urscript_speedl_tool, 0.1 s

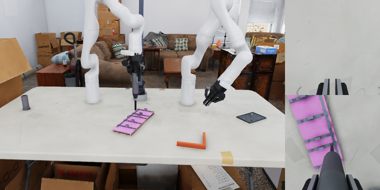R -40 345 1286, 0 100 1, -75 -1 67, 38. L 375 476 1245, -50 85 17, -87 -50 -3, 8. Camera 585, 0 33 94, 100 0 0

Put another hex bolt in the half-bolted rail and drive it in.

speedl(in_tool([0.000, 0.000, 0.000, 0.00, 0.00, 0.00]), a=5) # right
rq_move(171) # right
speedl(in_tool([-0.006, -0.102, -0.058, 0.14, 0.07, -0.68]), a=5) # left
rq_move(229) # left
